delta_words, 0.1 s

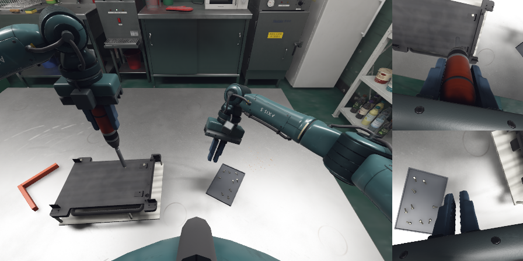R 55 482 375, -31 87 -38, -95 -30 8, 8. L -217 304 338, 0 100 0, 100 0 3, 34. Base. Head 0 44. Camera 1387, 0 69 72, 100 0 0

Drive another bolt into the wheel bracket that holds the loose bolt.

R right 18 down 36 near 18 tipaway 14 ccw 9 tipright 10 open 1 L left 49 up 2 away 18 tipaway 0 close 10 B500500500
